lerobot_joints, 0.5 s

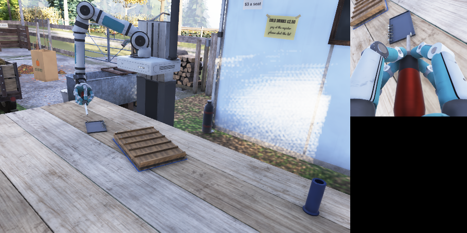R joints 39 57 119 75 69 -10, 459 -32 843, 40 83 -38, 6 -44 -90, 20, tips 0 -19 145, 18 -5 145, 10 15 145, -11 14 145, -17 -6 146. Torso joints 715. Base. Camera 1209 1268 1293, -73 -59 -34, -65 76 5
{"j1.pos": 38.9, "j2.pos": 57.3, "j3.pos": 119.1, "j4.pos": 75.3, "j5.pos": 68.6, "j6.pos": -10.5, "grip.pos": 13, "thumb_x.pos": 0.0, "thumb_y.pos": -18.5, "thumb_z.pos": 145.4, "index_x.pos": 17.8, "index_y.pos": -5.2, "index_z.pos": 145.4, "middle_x.pos": 10.2, "middle_y.pos": 14.9, "middle_z.pos": 145.4, "ring_x.pos": -10.7, "ring_y.pos": 14.3, "ring_z.pos": 145.4, "little_x.pos": -17.4, "little_y.pos": -5.7, "little_z.pos": 146.0, "t1.pos": 715.5, "forward.pos": 0.0, "left.pos": 0.0, "turn_left.pos": 0.0}

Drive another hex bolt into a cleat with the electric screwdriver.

{"j1.pos": 39.2, "j2.pos": 59.9, "j3.pos": 117.5, "j4.pos": 75.7, "j5.pos": 68.4, "j6.pos": -10.7, "grip.pos": 3, "thumb_x.pos": 2.0, "thumb_y.pos": -0.6, "thumb_z.pos": 134.4, "index_x.pos": -9.2, "index_y.pos": 7.7, "index_z.pos": 124.4, "middle_x.pos": -3.0, "middle_y.pos": -7.1, "middle_z.pos": 129.3, "ring_x.pos": 7.2, "ring_y.pos": -7.7, "ring_z.pos": 125.4, "little_x.pos": 6.6, "little_y.pos": 1.3, "little_z.pos": 131.0, "t1.pos": 715.7, "forward.pos": 0.1, "left.pos": 0.1, "turn_left.pos": 0.0}
